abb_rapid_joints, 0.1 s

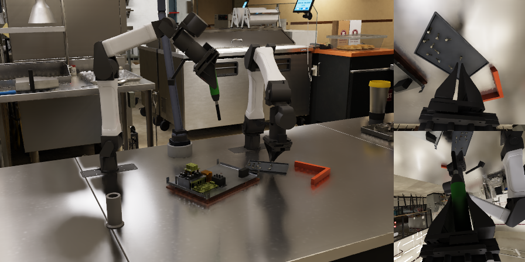R joints 60 -1 71 62 84 -4, 240 35 1072, 29 69 -67, -92 40 1, 30. L joints 14 6 118 56 90 2, 296 241 796, 1 -1 -100, 20 98 0, 7. Camera 1538 -589 1307, -89 38 -26, 40 92 -2
T_ROB_R: MoveAbsJ [59.6,-0.5,71.0,61.6,84.2,-4.1], vmax, fine, tool0;
T_ROB_R: g_MoveTo 30.4;
T_ROB_L: MoveAbsJ [13.6,6.1,117.8,55.6,89.8,1.8], vmax, fine, tool0;
T_ROB_L: g_MoveTo 7.0;

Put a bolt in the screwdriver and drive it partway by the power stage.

T_ROB_R: MoveAbsJ [60.4,-0.8,71.5,60.9,84.1,-4.1], vmax, fine, tool0;
T_ROB_R: g_MoveTo 20.4;
